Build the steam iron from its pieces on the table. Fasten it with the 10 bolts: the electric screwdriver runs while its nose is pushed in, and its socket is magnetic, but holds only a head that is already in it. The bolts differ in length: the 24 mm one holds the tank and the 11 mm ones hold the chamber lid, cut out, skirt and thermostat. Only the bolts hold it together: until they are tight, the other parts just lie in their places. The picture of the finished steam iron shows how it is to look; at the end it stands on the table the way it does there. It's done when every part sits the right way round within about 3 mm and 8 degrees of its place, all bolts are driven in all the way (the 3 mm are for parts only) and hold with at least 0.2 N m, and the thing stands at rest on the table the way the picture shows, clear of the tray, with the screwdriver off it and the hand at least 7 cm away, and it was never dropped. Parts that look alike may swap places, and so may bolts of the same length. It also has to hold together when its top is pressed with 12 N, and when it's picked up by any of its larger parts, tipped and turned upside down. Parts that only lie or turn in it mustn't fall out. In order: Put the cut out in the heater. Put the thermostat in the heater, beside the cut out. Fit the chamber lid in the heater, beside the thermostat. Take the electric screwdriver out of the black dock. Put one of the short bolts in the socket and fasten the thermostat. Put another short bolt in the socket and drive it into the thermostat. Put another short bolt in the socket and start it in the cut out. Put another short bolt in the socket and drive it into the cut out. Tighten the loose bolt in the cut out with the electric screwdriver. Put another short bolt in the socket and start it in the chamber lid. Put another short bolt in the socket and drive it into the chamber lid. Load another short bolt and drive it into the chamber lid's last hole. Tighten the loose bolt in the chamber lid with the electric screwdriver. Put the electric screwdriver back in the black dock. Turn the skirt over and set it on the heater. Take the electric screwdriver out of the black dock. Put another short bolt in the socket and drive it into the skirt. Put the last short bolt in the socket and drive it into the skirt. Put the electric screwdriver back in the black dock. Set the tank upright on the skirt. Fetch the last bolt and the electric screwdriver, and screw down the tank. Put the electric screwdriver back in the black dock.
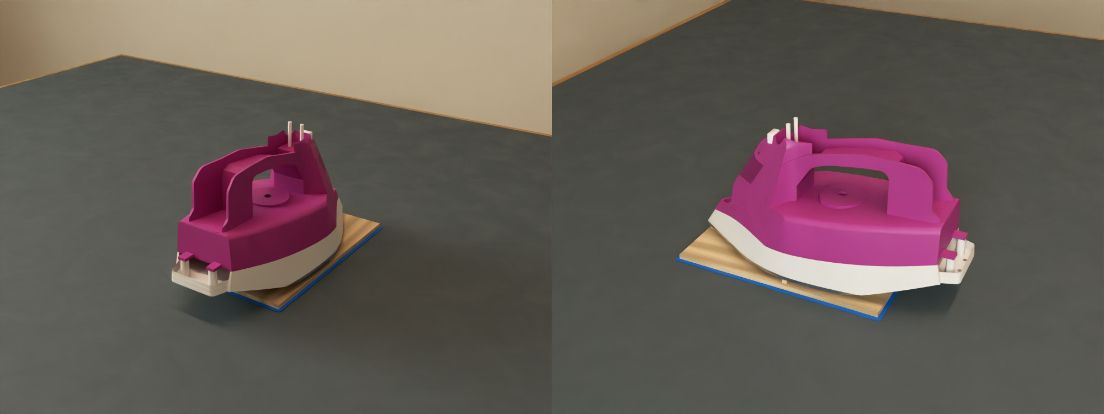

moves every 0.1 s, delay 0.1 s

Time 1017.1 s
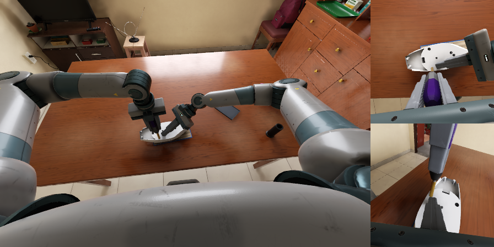C560 R472663326429560463454499589000e596591333 L467638323500600499597500522029e382571317

L498503499
hold
L499503498
hold
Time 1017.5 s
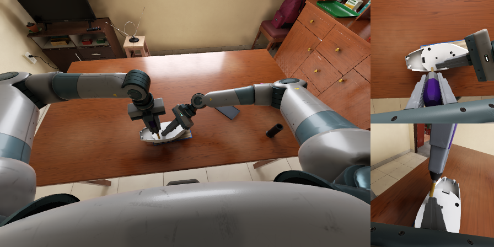C560 R472663326429560463454500589000e596591333 L466638323501600499597499523029e382571317

L500502498
L501501498
hold
L502501498
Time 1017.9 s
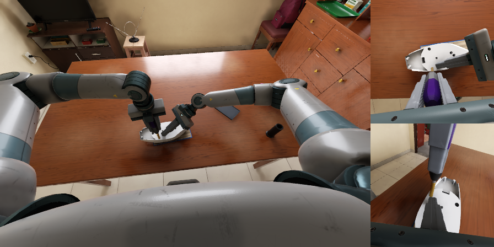C560 R472663326429560463454500589000e596591333 L467638323500600500597500523029e382571317

L502501499
L502501500
L501501501
hold
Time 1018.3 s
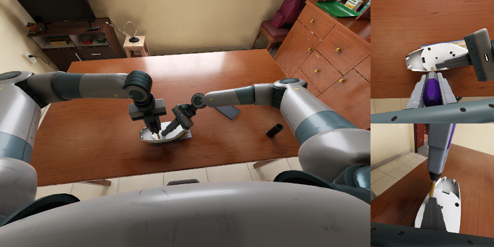C560 R472663326429560463454500589000e596591333 L467638323499600500597501523029e383571317

L500501501
L499502501
hold
L499502499
